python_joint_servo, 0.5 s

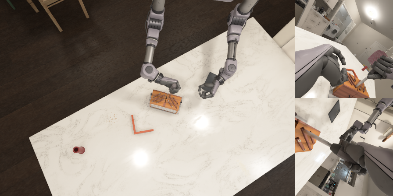R joints 4 5 77 -98 68 1, 506 -67 256, 83 49 -27, -52 85 -9, 0, tips 65 96 78, 20 32 76, 5 29 63, -10 28 59, -27 39 71. L joints -14 0 96 86 -37 -10, 435 69 198, 25 -95 -21, -97 -25 -4, 1, tips 15 -35 108, 22 -58 110, 5 -44 75, -11 -40 66, -27 -38 59. Torso joints 630. Base. Camera 864 -172 1358, -28 -5 -96, -16 99 0
right.servo_j([0.063, 0.086, 1.343, -1.711, 1.193, 0.018])
right.gripper.move(0.000)
right.move_thumb(0.065, 0.096, 0.078)
right.move_index(0.020, 0.032, 0.076)
right.move_middle(0.005, 0.029, 0.063)
right.move_ring(-0.010, 0.028, 0.059)
right.move_little(-0.027, 0.039, 0.071)
left.servo_j([-0.236, 0.006, 1.682, 1.500, -0.654, -0.172])
left.gripper.move(0.001)
left.move_thumb(0.015, -0.035, 0.108)
left.move_index(0.022, -0.058, 0.110)
left.move_middle(0.005, -0.044, 0.075)
left.move_ring(-0.011, -0.040, 0.066)
left.move_little(-0.027, -0.038, 0.059)
torso.move(0.630)
base.move(0.000, 0.000, 0.000)

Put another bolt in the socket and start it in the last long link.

right.servo_j([0.066, 0.096, 1.418, -1.731, 1.228, 0.094])
right.move_thumb(0.065, 0.095, 0.080)
right.move_index(0.020, 0.033, 0.071)
right.move_middle(0.005, 0.031, 0.059)
right.move_ring(-0.010, 0.029, 0.056)
right.move_little(-0.027, 0.040, 0.069)
left.move_middle(0.005, -0.043, 0.074)
